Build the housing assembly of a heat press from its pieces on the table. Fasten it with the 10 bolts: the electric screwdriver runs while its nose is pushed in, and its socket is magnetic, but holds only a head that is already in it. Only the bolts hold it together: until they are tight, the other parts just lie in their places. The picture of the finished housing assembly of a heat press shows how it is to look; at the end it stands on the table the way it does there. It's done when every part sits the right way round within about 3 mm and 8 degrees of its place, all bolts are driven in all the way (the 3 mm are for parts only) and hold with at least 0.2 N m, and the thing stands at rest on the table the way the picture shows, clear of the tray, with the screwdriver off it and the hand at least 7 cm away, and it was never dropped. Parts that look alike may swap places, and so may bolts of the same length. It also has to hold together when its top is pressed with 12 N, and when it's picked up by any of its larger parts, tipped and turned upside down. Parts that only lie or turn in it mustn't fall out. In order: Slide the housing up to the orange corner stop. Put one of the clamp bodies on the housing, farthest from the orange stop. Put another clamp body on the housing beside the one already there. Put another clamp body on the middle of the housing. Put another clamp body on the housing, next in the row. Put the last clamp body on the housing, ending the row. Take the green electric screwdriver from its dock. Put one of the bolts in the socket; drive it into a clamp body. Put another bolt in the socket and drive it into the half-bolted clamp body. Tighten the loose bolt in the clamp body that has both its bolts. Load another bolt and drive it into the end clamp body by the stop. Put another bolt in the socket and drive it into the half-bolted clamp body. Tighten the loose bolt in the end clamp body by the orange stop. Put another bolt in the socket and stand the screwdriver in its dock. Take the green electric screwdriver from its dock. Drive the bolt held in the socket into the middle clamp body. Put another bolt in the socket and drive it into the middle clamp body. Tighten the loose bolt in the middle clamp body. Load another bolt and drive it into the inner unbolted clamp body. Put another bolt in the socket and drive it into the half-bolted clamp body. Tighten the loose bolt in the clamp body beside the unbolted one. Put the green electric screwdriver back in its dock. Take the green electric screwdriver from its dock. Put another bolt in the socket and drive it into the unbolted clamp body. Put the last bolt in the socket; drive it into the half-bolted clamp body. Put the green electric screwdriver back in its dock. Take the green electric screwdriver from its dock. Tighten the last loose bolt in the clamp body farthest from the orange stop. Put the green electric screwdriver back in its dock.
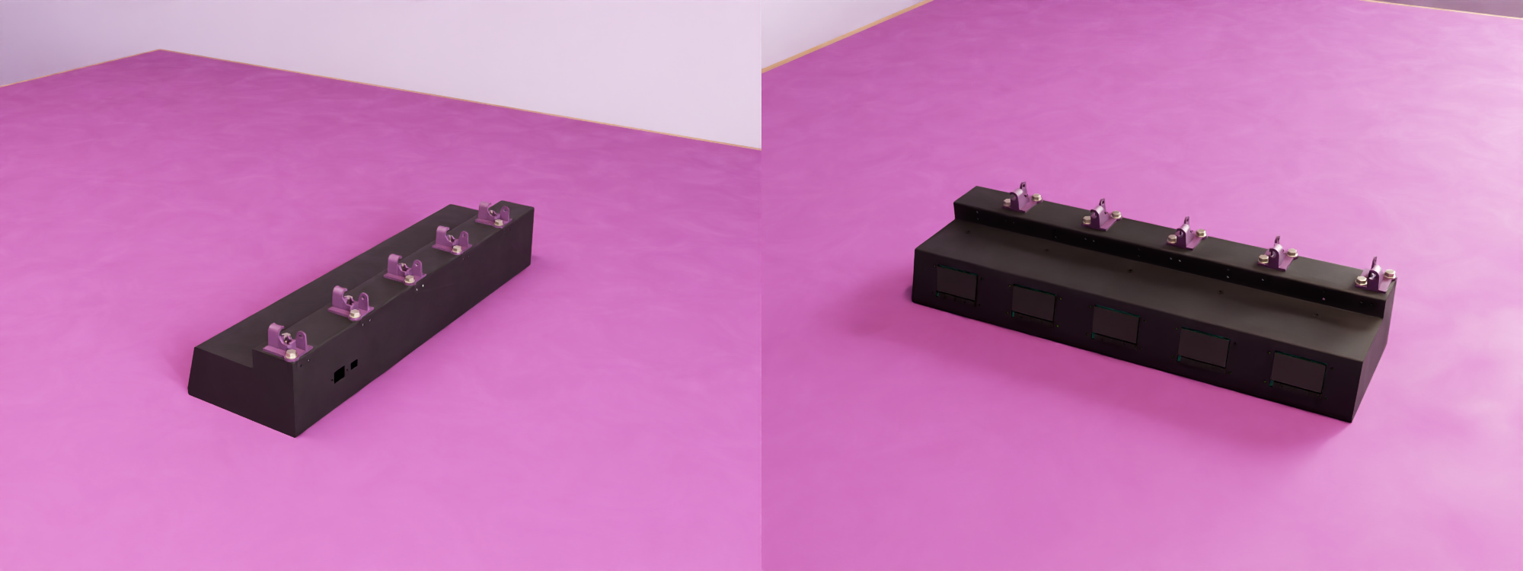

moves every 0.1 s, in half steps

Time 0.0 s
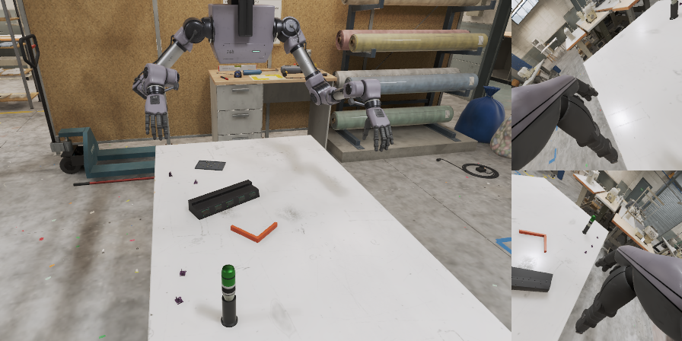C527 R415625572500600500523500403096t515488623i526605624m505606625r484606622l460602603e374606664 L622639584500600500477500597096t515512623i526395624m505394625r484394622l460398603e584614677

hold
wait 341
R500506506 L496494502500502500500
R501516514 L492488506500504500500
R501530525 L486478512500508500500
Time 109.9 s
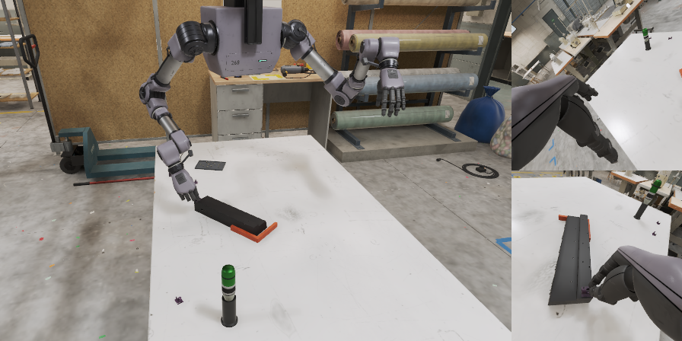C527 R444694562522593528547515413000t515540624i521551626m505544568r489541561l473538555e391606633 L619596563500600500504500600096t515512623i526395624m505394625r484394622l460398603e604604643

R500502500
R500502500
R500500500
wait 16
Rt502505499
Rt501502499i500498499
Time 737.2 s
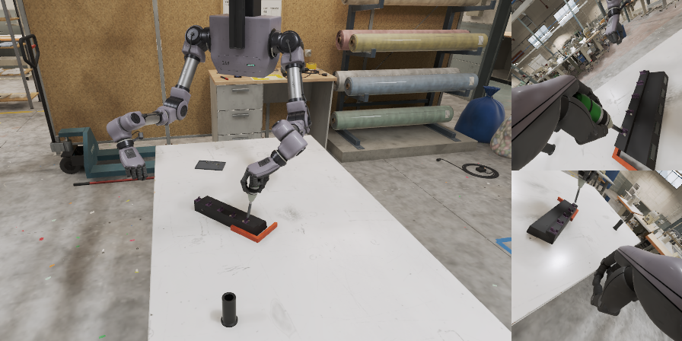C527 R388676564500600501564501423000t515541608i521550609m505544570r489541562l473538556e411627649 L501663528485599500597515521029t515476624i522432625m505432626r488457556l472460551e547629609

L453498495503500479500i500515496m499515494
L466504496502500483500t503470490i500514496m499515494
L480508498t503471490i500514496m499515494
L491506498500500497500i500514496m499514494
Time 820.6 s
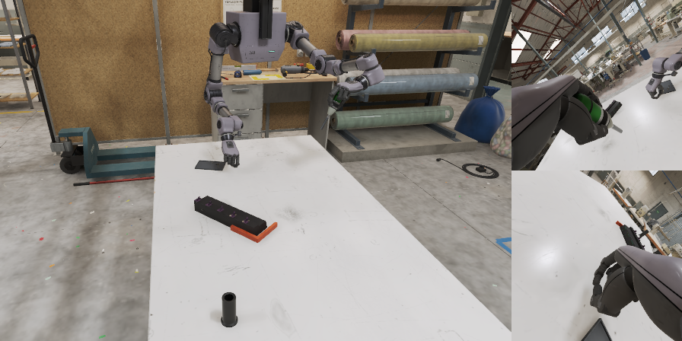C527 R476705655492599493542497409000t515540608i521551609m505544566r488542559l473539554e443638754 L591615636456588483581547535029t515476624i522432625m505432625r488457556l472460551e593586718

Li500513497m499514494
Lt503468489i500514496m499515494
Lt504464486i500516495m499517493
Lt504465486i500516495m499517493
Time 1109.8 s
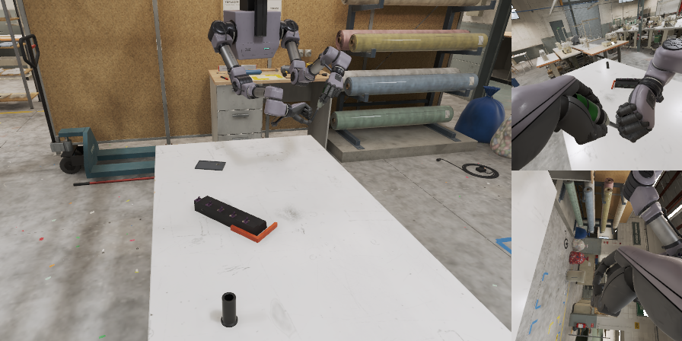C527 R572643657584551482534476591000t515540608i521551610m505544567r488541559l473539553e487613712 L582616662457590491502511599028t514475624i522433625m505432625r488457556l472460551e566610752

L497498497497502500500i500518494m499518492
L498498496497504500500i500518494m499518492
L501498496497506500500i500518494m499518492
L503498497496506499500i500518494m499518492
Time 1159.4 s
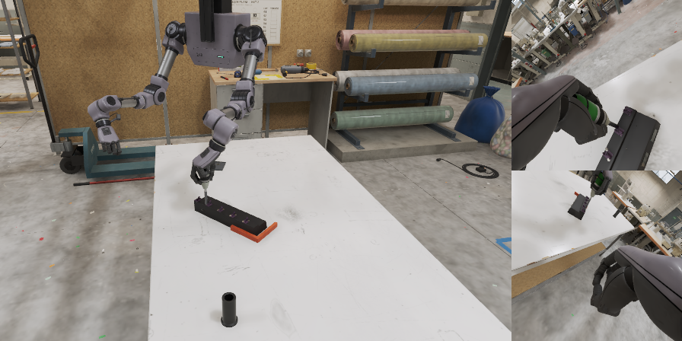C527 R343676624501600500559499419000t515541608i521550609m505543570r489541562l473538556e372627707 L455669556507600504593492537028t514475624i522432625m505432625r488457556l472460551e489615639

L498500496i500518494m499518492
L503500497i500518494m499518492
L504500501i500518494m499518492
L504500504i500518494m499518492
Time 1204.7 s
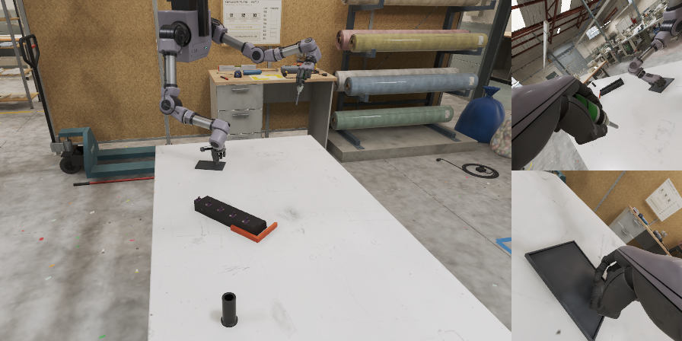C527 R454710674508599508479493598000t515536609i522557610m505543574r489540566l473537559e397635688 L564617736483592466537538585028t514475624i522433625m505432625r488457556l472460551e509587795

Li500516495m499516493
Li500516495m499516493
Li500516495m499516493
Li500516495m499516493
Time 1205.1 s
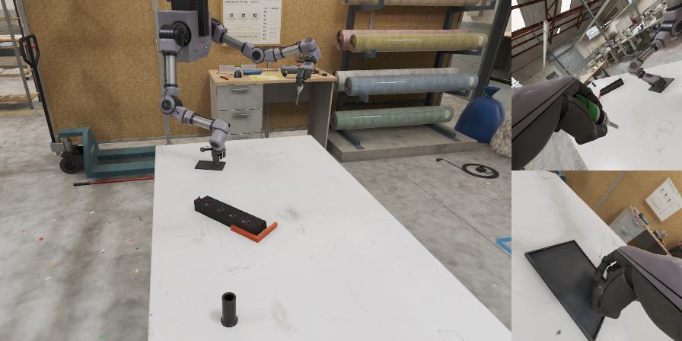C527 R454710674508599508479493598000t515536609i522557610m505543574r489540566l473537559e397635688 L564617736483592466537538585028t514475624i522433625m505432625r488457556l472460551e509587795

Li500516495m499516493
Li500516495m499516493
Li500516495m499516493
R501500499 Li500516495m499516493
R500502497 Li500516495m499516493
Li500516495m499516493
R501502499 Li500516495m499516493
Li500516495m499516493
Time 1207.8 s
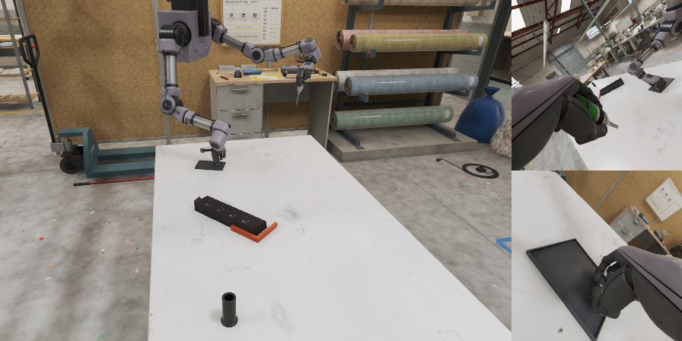C527 R454711674508599508479493598000t516536608i522557610m505543574r489540566l473537559e398635688 L564617736483592466537538585028t514475624i522433625m505432625r488457556l472460551e509587795

Rt500502501i500497500 Li500516495m499516493
Rt500504500i500495500 Li500516495m499516493
Li500516495m499516493
Rt500504500i500495500 Li500516495m499516493
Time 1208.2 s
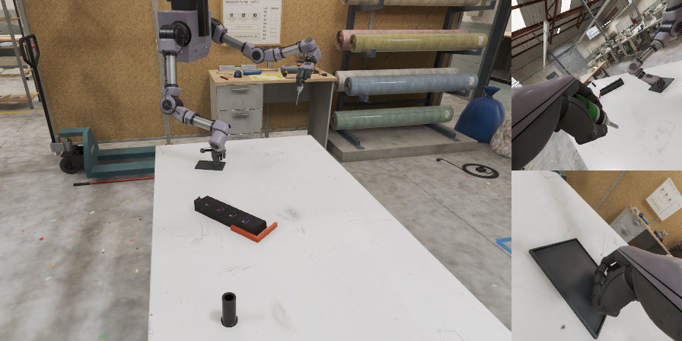C527 R454711673508599508479494598000t516539608i521553609m505543574r489540566l473537559e398635688 L564617736483592466537538585028t514475624i522433625m505432625r488457556l472460551e509587795

Rt500503500 Li500516495m499516493
Rt500499500i500499500 Li500516495m499516493
Rt500501498i500498498m500500498r500500498l500500499 Li500516495m499516493
Rm500500497r500500497l500500498 Li500516495m499516493
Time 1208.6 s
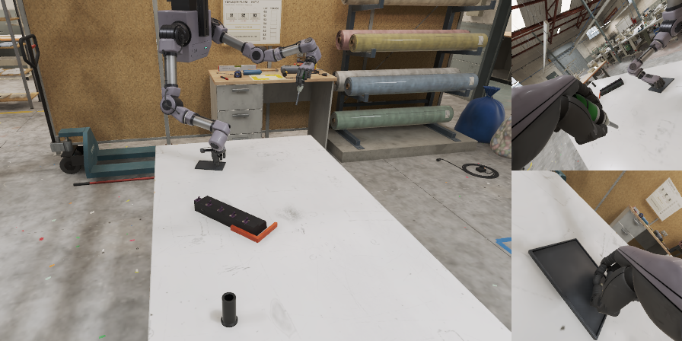C527 R454711673508599508479493598000t515539608i521551609m505543574r489540566l473537559e398635688 L564617736483592466537538585028t514475624i522433625m505432625r488457556l472460551e509587795

Rt501503499i500497499m500500497l500500497 Li500516495m499516493
Rm500500497r500500497 Li500516495m499516493
R500498500m500500497r500501498l500501498 Li500516495m499516493
Rr500501498 Li500516495m499516493
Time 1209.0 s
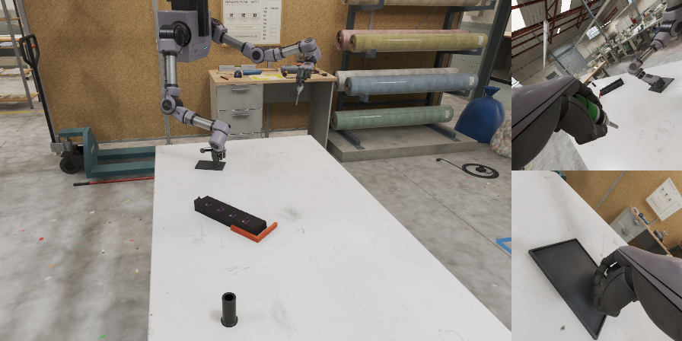C527 R454711673508599508480494598000t515540608i521551610m505543570r489540562l473538556e398635688 L564617736483592466537538585028t514475624i522433625m505432625r488457556l472460551e509587795

R497498497 Li500516495m499516493
R496496496 Li500516495m499516493
R493498493 Li500516495m499516493
R492500490 Li500516495m499516493
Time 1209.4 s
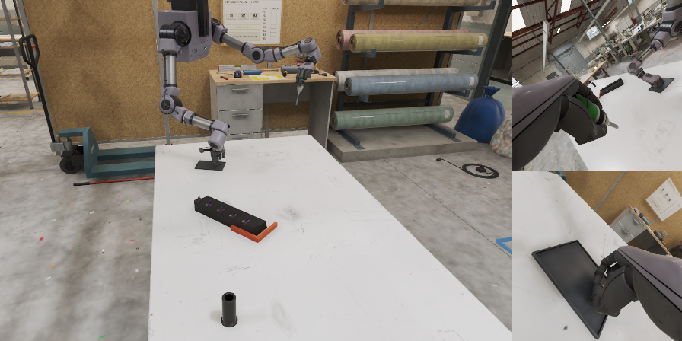C527 R453711673508599508479494598000t515540608i521551610m505543569r489541561l473538555e397635687 L564617736483592466537538585028t514475624i522433625m505432625r488457556l472460551e509587795

R491500489 Li500516495m499516493
R491500492 Li500516495m499516493
R493502496 Li500516495m499516493
R496502499 Li500516495m499516493
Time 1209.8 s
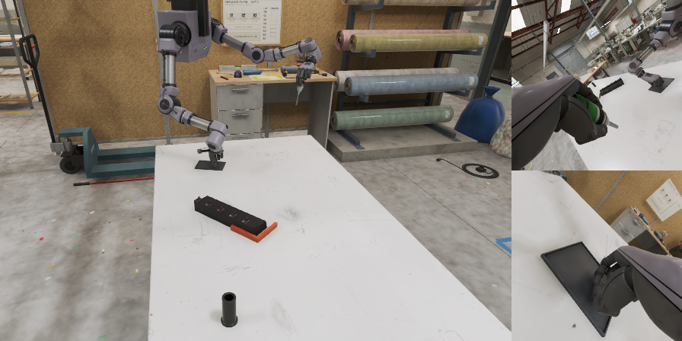C527 R451711671508599508480494598000t515540608i521551610m505543569r489541561l473538555e395634686 L564617736483592466537538585028t514475624i522433625m505432625r488457556l472460551e509587795

R499502499 Li500516495m499516493
Li500516495m499516493
Li500516495m499516493
Li500516495m499516493
Li500516495m499516493
Li500516495m499516493
Li500516495m499516493
Rt501502499i500498499 Li500516495m499516493
Rt500501500i500499500 Li500516495m499516493
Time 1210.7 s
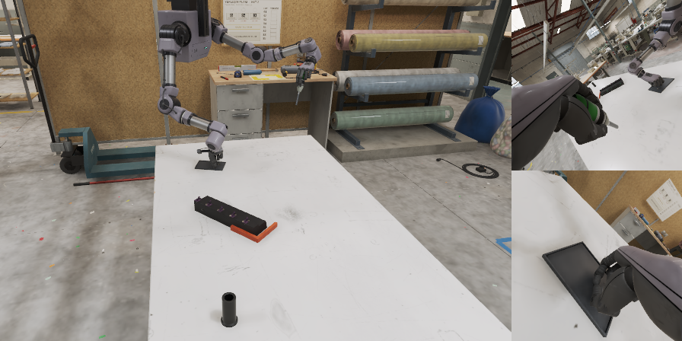C527 R451711671508599508480494598000t515540608i521551610m505543569r489541561l473538555e395634686 L564617736483592466537538585028t514475624i522433625m505432625r488457556l472460551e509587795

Rt500499500i500501500 Li500516495m499516493
Li500516495m499516493
Rt500498500i500502500 Li500516495m499516493
Ri500502500 Li500516495m499516493
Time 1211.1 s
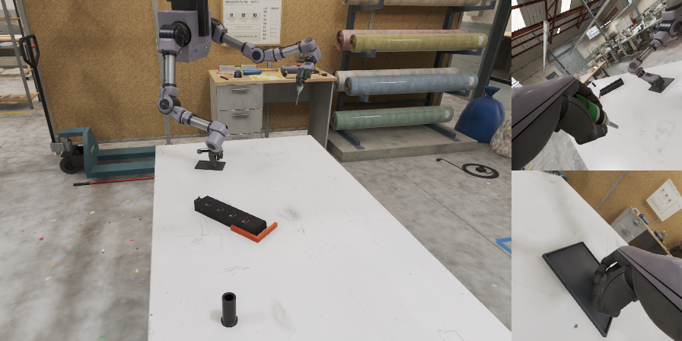C527 R451711671508599508479493598000t515538608i521552610m505543569r489541561l473538555e395634686 L564617736483592466537538585028t514475624i522433625m505432625r488457556l472460551e509587795

Rt500496500i500504500 Li500516495m499516493
Rt500495500 Li500516495m499516493
Li500516495m499516493
Rt500497500 Li500516495m499516493
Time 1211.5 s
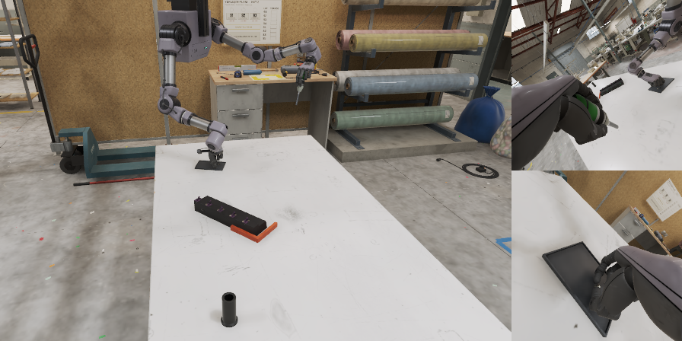C527 R451711671508599508479493598001t515534608i522556610m505543569r489541561l473538555e395634686 L564617736483592466537538585028t514475624i522433625m505432625r488457556l472460551e509587795

Li500516495m499516493
R500498500 Li500516495m499516493
R503494500t500500501 Li500516495m499516493
R503486500t500502500i500502500m500500502r500500502l500500501 Li500516495m499516493
R504478501t500503500m500500504r500499503l500499503 Li500516495m499516493
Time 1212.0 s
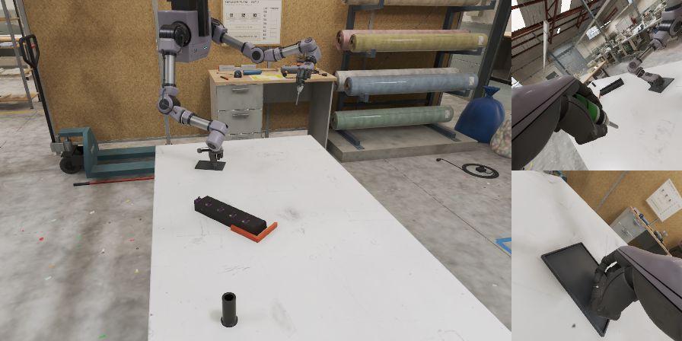C527 R451709671508599508479494598001t515533608i522556610m505543569r489541561l473538556e395634685 L564617736483592466537538585028t514475624i522433625m505432625r488457556l472460551e509587795

R510476504i500501500m500500504r500499504 Li500516495m499516493
R514476502m500500503l500500503 Li500516495m499516493
R514480502m500500502r500500502 Li500516495m499516493
R510486501l500500501 Li500516495m499516493
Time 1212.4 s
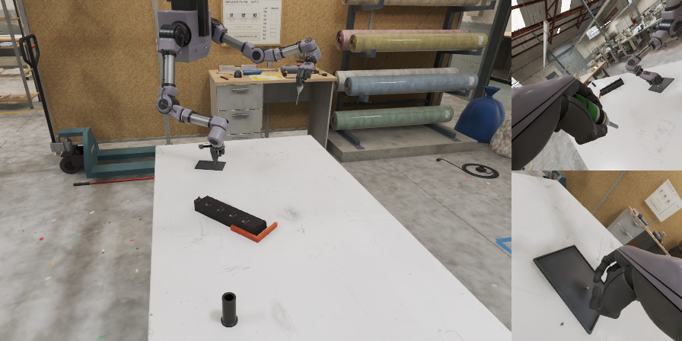C527 R453704671508599508479494598000t515536608i522557610m505543573r489540565l473538559e394634685 L564617736483592466537538585028t514475624i522433625m505432625r488457556l472460551e509587795

Lt504470490i500516495m499516493
R503498500 Li500516495m499516493
Li500516495m499516493
Lt503471490i500516495m499516493
R500500500 Lt503472491i500515496m499515494
Lt503473491i500515496m499515494
Li500515496m499515494
Lt503474492i500514496m499514494
Li500515496m499514494
Li500515496m499514494
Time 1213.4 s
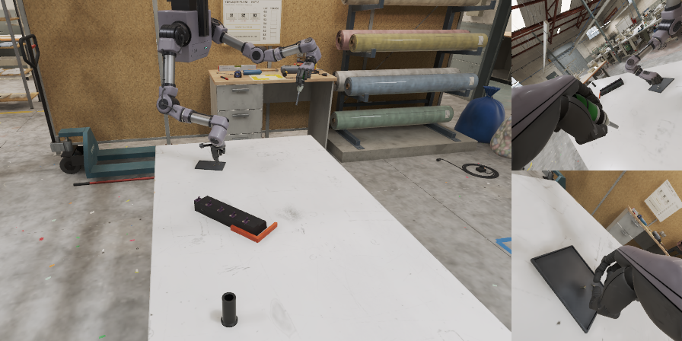C527 R454704671508599508480494598000t515536608i522557610m505543574r489540566l473538559e394634685 L564617736483592466537538585028t515475624i522433626m505432625r488457556l472460551e509587795

Li500514496m499514494
Li500514495m499514494
Li500514495m499514494
Lt503472491i500515495m499515494
Lt503469489i500517495m499516493
Lt504467487i500518494m499517492
Li500518494
Lt504467488i500518494
Li499518494m499518492
Li500518494m499518492
Lt503469489i500517495m499516493
Lt503471490i500516495m499515493
Lt503473491i500515496m499515494
Li500515496m499514494
Lt503474492i500514496m499514494
Lt503475492i500514495m499514494
Li500514496m499513495
Lt503476493i500513496m499513495
Lt503470490i500516495m499516493
Lt503469489i500517495m499517493
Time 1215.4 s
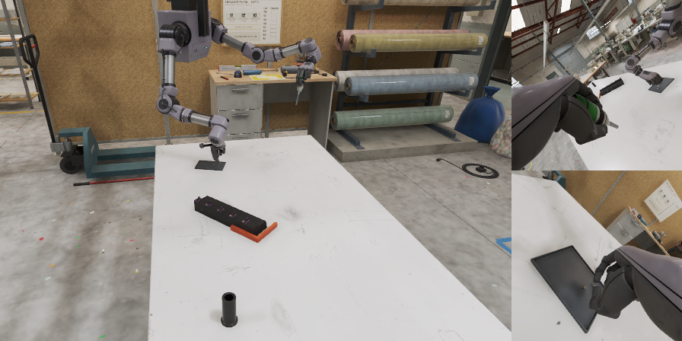C527 R454704671508599508480494598000t515536608i522557610m505543574r489540566l473538559e394634685 L564617736483592466537538585028t515475624i522433625m505432625r488457556l472460551e509587795

Li500517495m499517493
Li500517495m499517493
Li500517495m499516493
Li500516495m499516493
Lt503470490i500516495m499516493
Li500516495m499516493
Li500516495m499516493
Lt503471490i500516495m499516493
Li500516495m499515493
Li500516495m499515493
Li500516495m499515493
Li500516495m499516493
Li500516495m499516493
Li500516495m499516493
Li500516495m499516493
Li500516495m499516493
Lt504471490i500516495m499516493
Li500516495m499515493
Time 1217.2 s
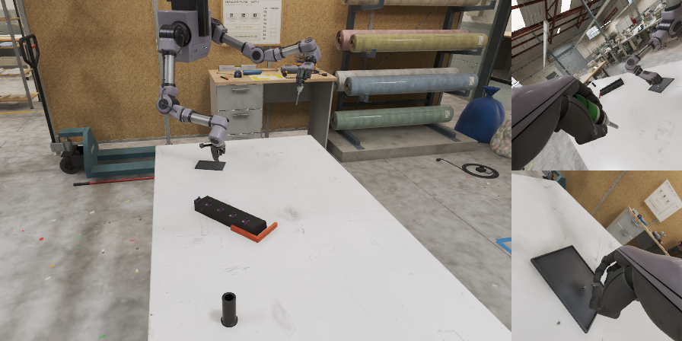C527 R454704671508599508480494598000t515536608i522557610m505543574r489540566l473538559e394634685 L564617736483592466537538585028t514475624i522433625m505432625r488457556l472460551e509587795

Li500516495m499515494
Li500516495m499516494
Li500516495
Li500516495m499516493
Lt503471490i500516495m499515493
Li500516495m499515493
Li500515495m499515493
Li500515495
Li500515495m499515493
Li500516495m499515493
Lt503470489i500516495m499516493
Lt503469489i500516495m499516493
Li500516495m499516493
Li500516495m499516493
Lt503470489i500516495m499516493
Li500516495m499516493
R501500499499498501500 Li500516495m499516493
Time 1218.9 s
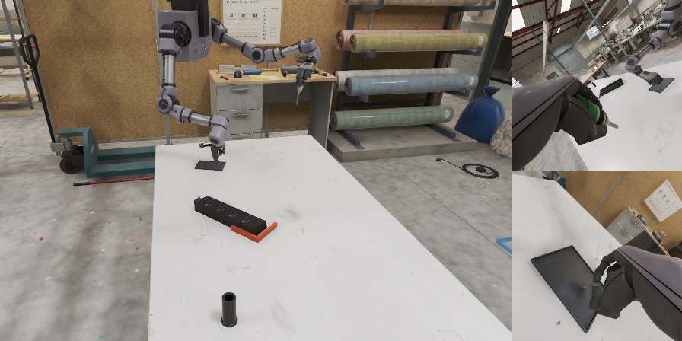C527 R454704671507599508479494598000t515536608i522557610m505543574r489540566l473538559e394634685 L564617736483592466537538585028t514475624i522433625m505432625r488457556l472460551e509587795

R503498500497496500500 Li500516495m499516493
R503498500497496497500 Li500516495m499516493
Li500516495m499516493
R501500499497498500500 Li500516495m499516493
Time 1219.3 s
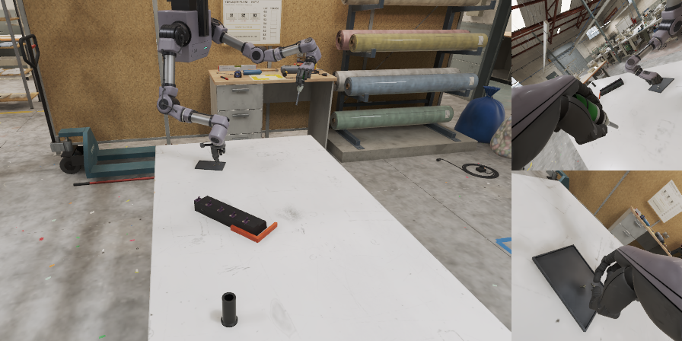C527 R454703671508599506477496597000t515536608i522557610m505543574r489540566l473538559e395634685 L564617736483592466537538585028t514475624i522433625m505432625r488457556l472460551e509587795

Li500516495m499516493
Li500516495m499516493
Li500516495m499516493
Li500516495m499516493
Li500516495m499516493
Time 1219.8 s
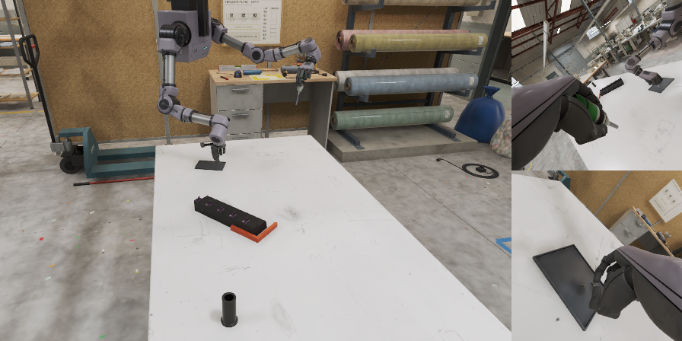C527 R454703671508600506477496597000t515536608i522557610m505543574r489540566l473538559e395634686 L564617736483592466537538585028t514475624i522433625m505432625r488457556l472460551e509587795

Li500516495m499516493
Li500516495m499516493
Li500516495m499516493
Li500516495m499516493
Li500516495m499516493
Li500516495m499516493
Li500516495m499516493
Li500516495m499516493
Li500516495m499516493
Li500516495m499516493
R499502499 Li500516495m499516493
R496508499 Li500516495m499516493
R490514499 Li500516495m499516493
R487518499 Li500516495m499516493
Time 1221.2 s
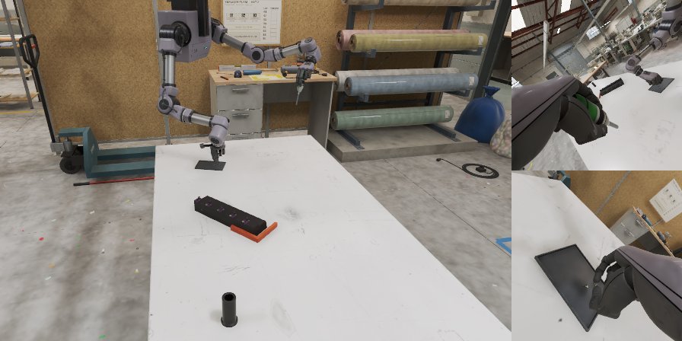C527 R453705671508600506477496597000t515536608i522557610m505543574r489540566l473538559e395634686 L564617736483592466537538585028t514475624i522433625m505432625r488457556l472460551e509587795

R487520496 Li500516495m499516493
R491520498 Li500516495m499516493
R496516499 Li500516495m499516493
R500512500 Li500516495m499516493
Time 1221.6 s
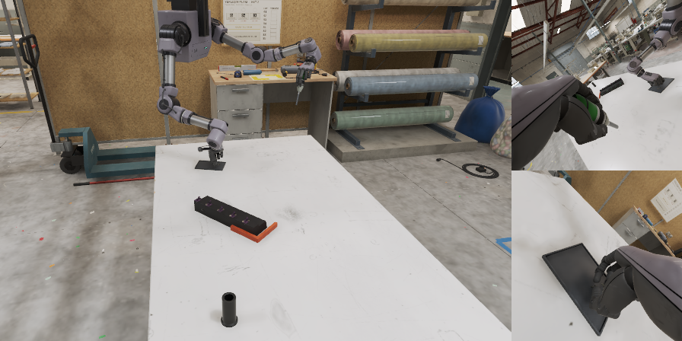C527 R451709671508600506477496597000t515536608i522557610m505543574r489540566l473538559e395634686 L564617736483592466537538585028t514475624i522433625m505432625r488457556l472460551e509587795

R500508500 Li500516495m499516493
Li500516495m499516493
Li500516495m499516493
Li500516495m499516493
Lt504470489i500516495m499516493
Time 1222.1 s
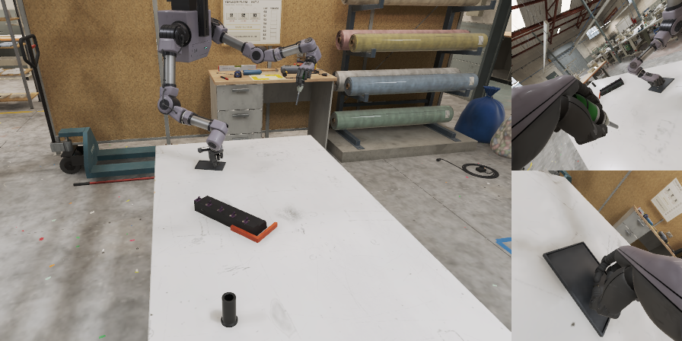C527 R451710671508600506477496597000t515536608i522557610m505543574r489540566l473538559e395635687 L564617736483592466537538585028t514475624i522433625m505432625r488457556l472460551e509587795

Li500516495m499516493
Li500516495m499516493
Li500516495m499516493
R501500499 Lt503469489i500517495m499516493
R501502499 Li500517495m499516493
Li500516495m499516493
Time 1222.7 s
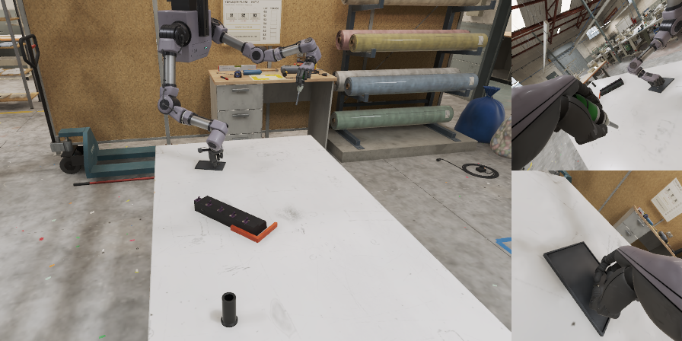C527 R451710670508600506477496597000t515536608i522557610m505543574r489540566l473538559e395635687 L564617736483592466537538585028t514475624i522433625m505432625r488457556l472460551e509587795

R501502499 Lt503470490i500516495
Lt503471490i500516495m499515493
Li500515495m499515493
R501502501 Lt503472491i500515495m499515494
Li500515495m499515494
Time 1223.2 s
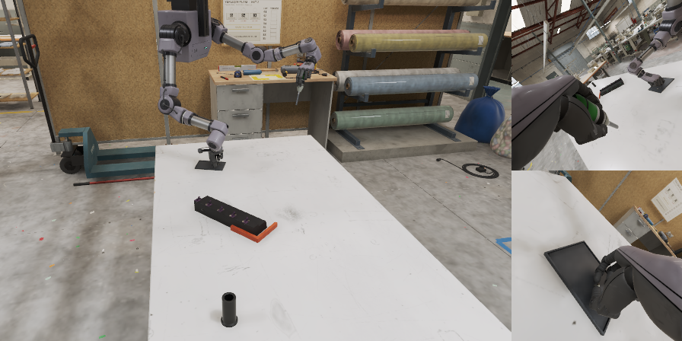C527 R451711670508600506477496597000t515536608i522557610m505543574r489540566l473538559e396635687 L564617736483592466537538585028t514475624i522433625m505432625r488457556l472460551e509587795

R500502500 Lt503471490i500516495m499515493
R500502500 Li500516495m499515493
R500504500 Li500516495m499515493
R500500500 Lt503470490i500516495
Lt504469489i500516495m499516493
Li500516495m499516493
Li500516495m499516493
Li500516495m499516493
Li500516495m499516493
Lt503470489i500516495m499516493
Li500516495
Ri500501500 Li500516495
Li500516495m499516493
Li500516495m499516493
Rt501501500i500499500 Li500516495m499516493
Rt500504500i499495500 Li500516495m499516493
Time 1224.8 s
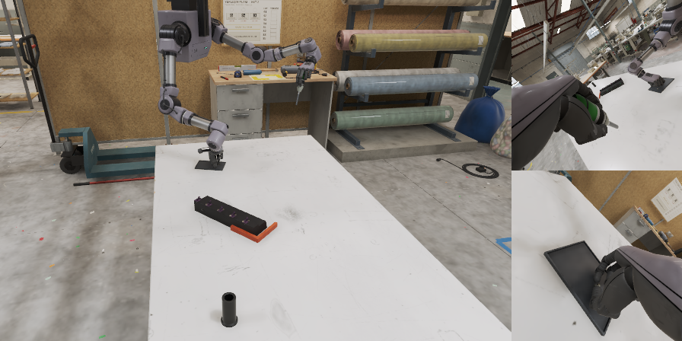C527 R451711670508600506477496597000t515537608i522557609m505543574r489540566l473538559e396635687 L564617736483592466537538585028t514475624i522433625m505432625r488457556l472460551e509587795

Li500516495m499516493
Rt500504500i500495500 Li500516495m499516493
Rt500503500i499496500 Li500516495m499516493
Rt500503500 Li500516495m499516493
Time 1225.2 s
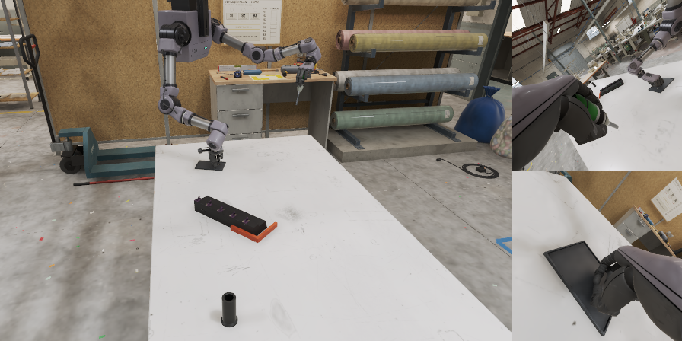C527 R451711670508600506477496597000t515540608i521552610m505543574r489540566l473538559e396635687 L564617736483592466537538585028t514475624i522433625m505432625r488457556l472460551e509587795

Rt501501499i500499499r500500499 Li500516495m499516493
Ri500498498m500500497r500500497l500500498 Li500516494m499516493
Li500516494m499516493
Rt501503499i500497499m500500497r500500497l500500497 Li500516495m499516493
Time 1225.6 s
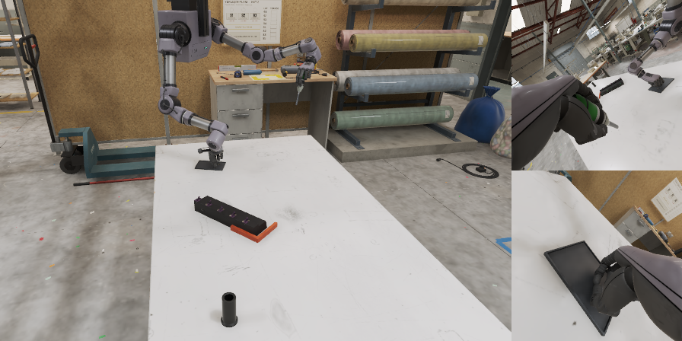C527 R451711670508600506477496597000t515540608i521552609m505543571r489540563l473538558e396635687 L564617736483592466537538585028t514475624i522433625m505432625r488457556l472460551e509587795

Ri500496499m500500497r500501498 Lt504467488i500518495m499517493
Rt501505498i500495498m500500497r500501498l500500498 Lt504466487i499518494m499518492
R503498500m500500497r500501498l500501498 Li500518494m499518492
R503494500r500501498 Lt504468489i500517495m499517493
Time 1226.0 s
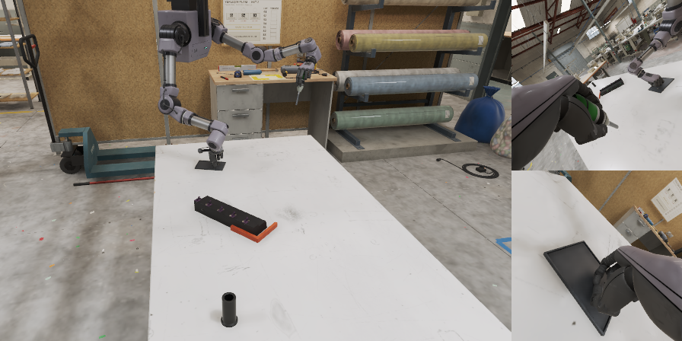C527 R451711670508600506477496597000t515540608i521551610m505543568r488541561l473538555e396635687 L564617736483592466537538585027t514475624i522433625m505432625r488457556l472460551e509587795

R500488500m500501498l500501498 Lt503470489i500516495m499516493
R500482500r500500499 Lt503471490i500516495m499515494
R501478501 Lt503472491i500515495m499515494
R501478501 Lt503473491i500515495m499514494
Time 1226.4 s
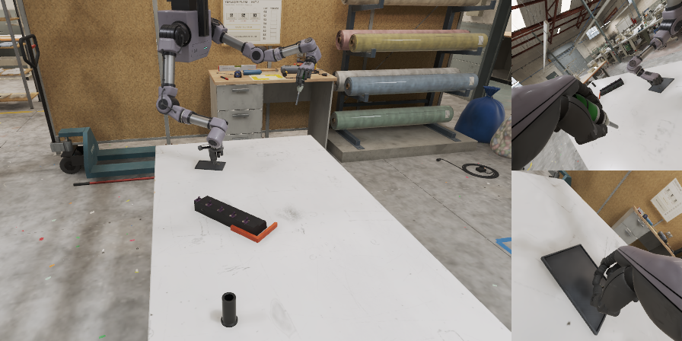C527 R451707671508600506477496597000t515540608i521551610m505544566r488541559l473539553e394634686 L564617736483592466537538585028t514475624i522433625m505432625r488457556l472460551e509587795

R501480501 Lt503474492i500514496m499514495
R500486500 Li500514496m499514494
R501490499 Lt503472491i500515496m499515494
Li500515495m499515494
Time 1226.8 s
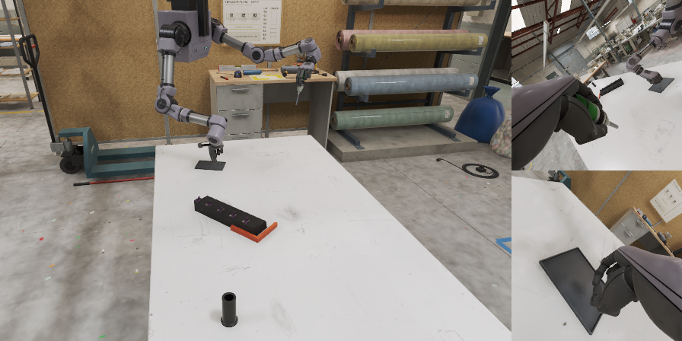C527 R451704671508600506477496597000t515540608i521551610m505544566r488541559l473539553e392634685 L564617736483592466537538585028t514475624i522433625m505432625r488457556l472460551e509587795

Lt503471490i500516495m499515493
R500500500 Li500516495m499515493
Lt504470490i500516495
Lt504468489i500517495m499516493
Li500517495m499516493
Li500517495m499516493
Lt504469489i500517494m499516493
Lt503470489i500516494m499516493
Lt503470490i500516495m499516494
Lt504469489i500517495m499516493
Lt504467488i500518495m499517493
Lt504468488i500517494
Lt504469489i500517495m499517493
Lt503470489i500516494m499516493
Lt503470490i500516495
Lt503471490i500516495m499515494
R500496500 Lt504470489i500516495m499516493
R504486501 Li500516495m499516493
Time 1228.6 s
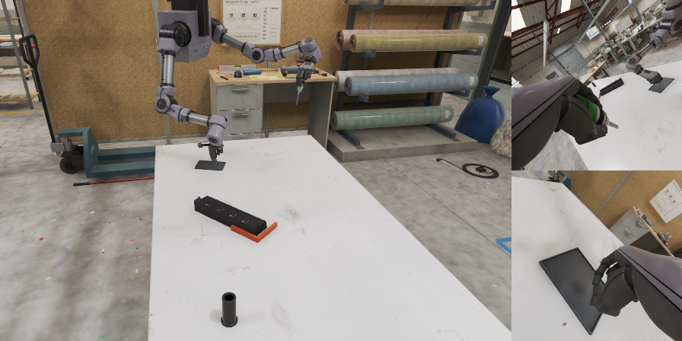C527 R451704671508600506477496597000t515540608i521551610m505544566r488541559l473539553e392634685 L564617736483592466537538585028t514475624i522433625m505432625r488457556l472460551e509587795

R510476504501500499500 Li500516495m499516493
R523464510503498494500 Li500516495m499516493
R541458518505498491500 Li500516495m499516493
R559458527509500487500 Li500516495m499516493
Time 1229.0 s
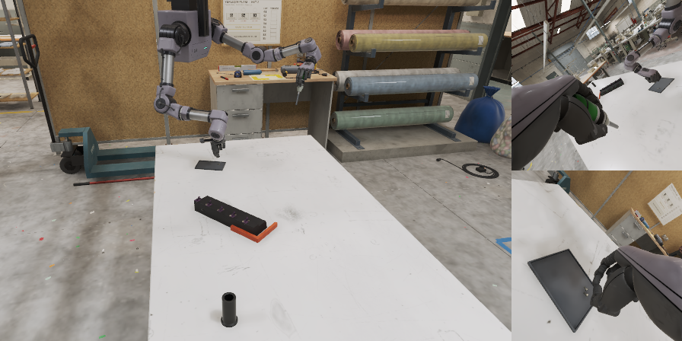C527 R456696673511599507476496597000t515540608i521551610m505544566r488541559l473539553e392633684 L564617736483592466537538585028t515475624i522433625m505432625r488457556l472460551e509587795

R574460534510500482500 Li500516495m499516493
R578464533510500482500 Li500516495m499516493
R574468532510500482500 Li500516495m499516493
R575470533510500482500 Lt503470489i500516495m499516493
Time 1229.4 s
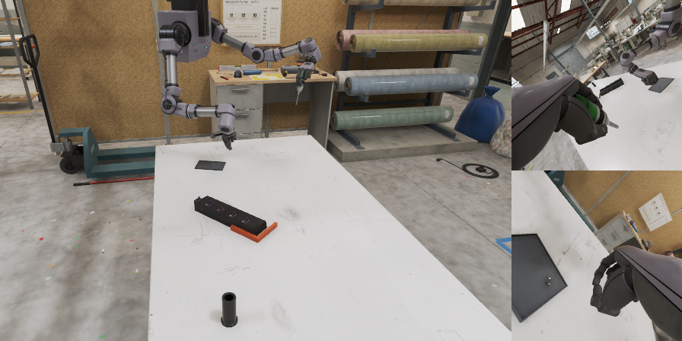C527 R473688680524596515475491596000t515540608i521551610m505544566r488541559l473539553e400634686 L564617736483592466537538585028t515475624i522433625m505432625r488457556l472460551e509587795

R575470533510500482500 Li500516495m499516493
R578468533512500481500 Li500516495m499516493
R578468533510500480500 Li500516495m499516493
R580470534509500481500 Li500516495m499516493
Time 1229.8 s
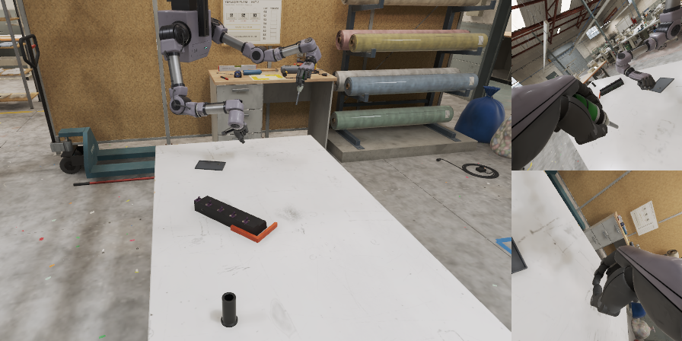C527 R490681688537590522473487595000t515540608i521551610m505544566r488541559l473539553e411635690 L564617736483592466537538585028t515475624i522433625m505432625r488457556l472460551e509587795

R578472536510498482500 Li500516495m499516493
R581470538510498482500 Li500516495m499516493
R581468538510500482500 Li500516495m499516493
R581468535509500481500 Li500516495m499516493
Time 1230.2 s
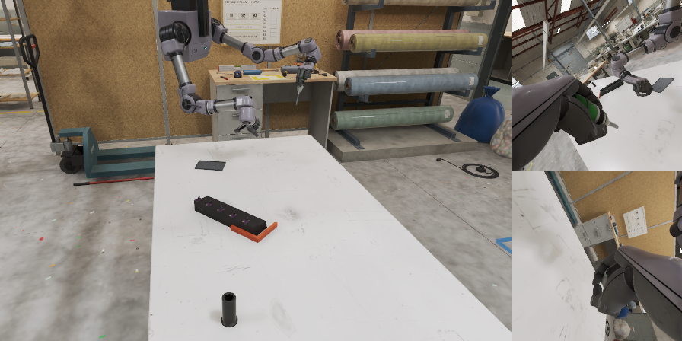C527 R508675696548583530470483594000t515540608i521551610m505544566r488541559l473539553e424634694 L564617736483592466537538585028t515475624i522433625m505432625r488457556l472460551e509587795

R580468534509500481500 Li500516495m499516493
R580470534512500481500 Li500516495m499516493
R578474536512500481500 Li500516495m499516493
R577474537509500481500 Li500516495m499516493
